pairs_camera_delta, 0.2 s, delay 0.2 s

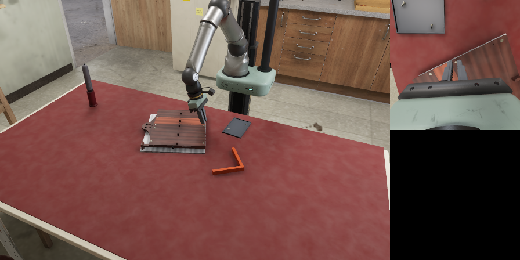R 40 -47 1421, 27 84 46, -40 54 -75, 11. Base. Camera 1616, 0 -81 -58

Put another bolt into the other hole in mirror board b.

position x=+26 y=-8 z=-2 rotation rx=+6.2 ry=-4.1 rz=+12.4 grip=+1 | base forward=+0 left=+0 turn_left=+0.0
